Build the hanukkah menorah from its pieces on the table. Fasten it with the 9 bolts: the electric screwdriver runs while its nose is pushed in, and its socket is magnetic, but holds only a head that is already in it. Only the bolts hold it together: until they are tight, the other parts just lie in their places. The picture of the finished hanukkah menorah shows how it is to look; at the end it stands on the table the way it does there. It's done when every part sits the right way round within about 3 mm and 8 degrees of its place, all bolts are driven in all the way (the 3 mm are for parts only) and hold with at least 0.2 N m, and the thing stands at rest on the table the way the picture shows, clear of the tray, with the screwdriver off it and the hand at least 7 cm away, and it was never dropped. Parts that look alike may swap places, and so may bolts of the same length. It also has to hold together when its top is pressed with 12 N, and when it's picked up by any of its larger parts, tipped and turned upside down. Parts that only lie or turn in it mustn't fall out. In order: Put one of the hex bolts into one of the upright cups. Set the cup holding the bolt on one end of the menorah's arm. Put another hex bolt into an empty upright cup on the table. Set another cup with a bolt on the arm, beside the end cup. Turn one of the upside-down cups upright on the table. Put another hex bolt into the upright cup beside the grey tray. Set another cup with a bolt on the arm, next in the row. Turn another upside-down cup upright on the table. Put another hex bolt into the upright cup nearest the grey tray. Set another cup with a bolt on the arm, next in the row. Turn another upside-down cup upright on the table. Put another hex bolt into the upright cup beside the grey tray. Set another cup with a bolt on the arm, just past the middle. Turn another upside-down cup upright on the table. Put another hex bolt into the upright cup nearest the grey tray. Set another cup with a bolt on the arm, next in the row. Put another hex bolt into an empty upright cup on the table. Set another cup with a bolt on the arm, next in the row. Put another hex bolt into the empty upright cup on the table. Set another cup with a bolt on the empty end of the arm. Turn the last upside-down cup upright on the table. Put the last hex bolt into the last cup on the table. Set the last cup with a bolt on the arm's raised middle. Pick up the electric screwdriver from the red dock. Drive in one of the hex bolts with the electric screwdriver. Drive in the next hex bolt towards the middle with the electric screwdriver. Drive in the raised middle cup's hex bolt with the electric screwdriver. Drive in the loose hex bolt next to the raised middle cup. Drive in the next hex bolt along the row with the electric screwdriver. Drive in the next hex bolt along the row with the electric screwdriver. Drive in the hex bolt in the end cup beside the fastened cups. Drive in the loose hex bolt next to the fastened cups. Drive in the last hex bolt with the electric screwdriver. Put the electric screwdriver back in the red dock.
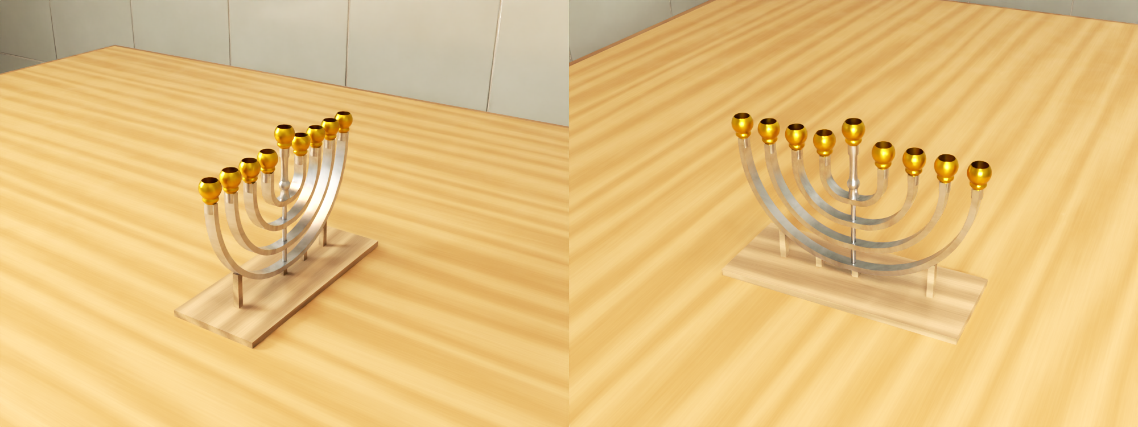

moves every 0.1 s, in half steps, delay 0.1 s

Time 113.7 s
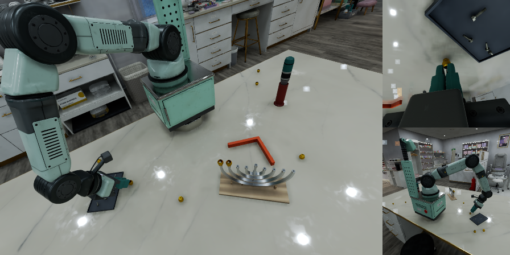C543 R418634330525586546412500547006e422513340

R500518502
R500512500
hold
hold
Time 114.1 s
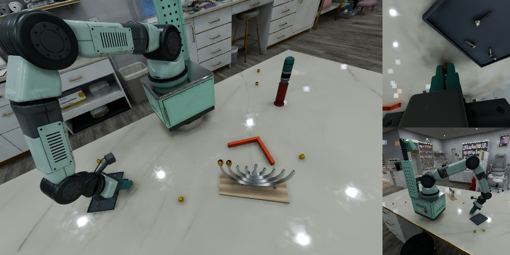C543 R418637330525585546412500547006e421515339

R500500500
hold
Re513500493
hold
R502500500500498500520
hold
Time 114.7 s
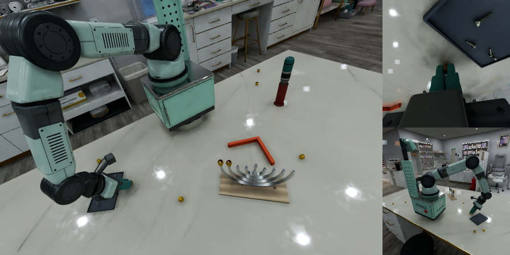C543 R418637330525586546412500547006e423515338

R500500500
hold
hold
hold
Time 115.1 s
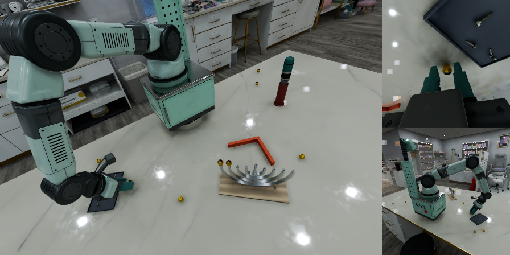C543 R418637330524586546412500547026e423515338

R500502502
R504506506
R507508513
R507508513
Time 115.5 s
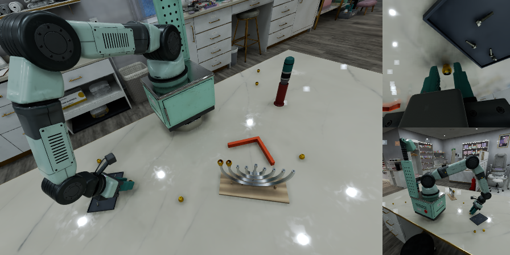C543 R418638331524586546412500547026e423516338

R505508510500500500488
hold
hold
R500500500
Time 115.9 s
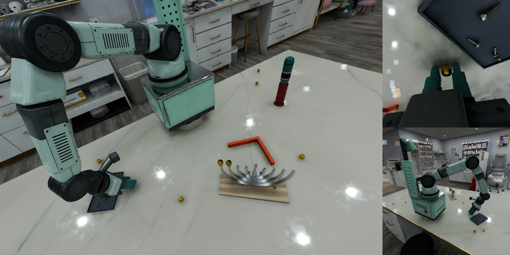C543 R420639333524585546412500547017e423516338

R500498500
R500494500
R500490500
R500484502
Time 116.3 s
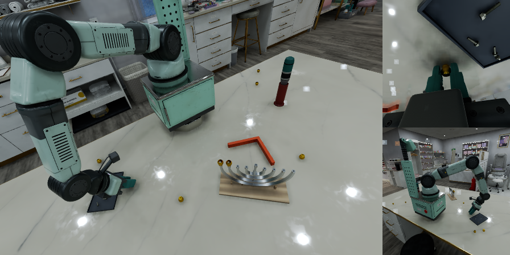C543 R420638333524586546412500547017e423515338

R500484502
R500490500
hold
hold
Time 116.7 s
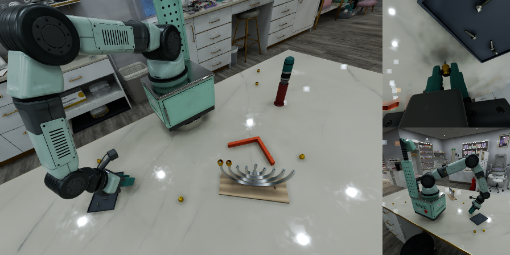C543 R420636333524586546412500547017e423513339

hold
Re519502489
hold
hold
hold
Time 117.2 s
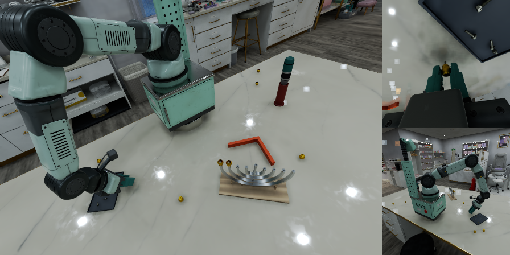C543 R420636333524585546412500547017e426513338

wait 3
R500498500
R504486500498498500500
R510474501496494502500
R532460496490484505500
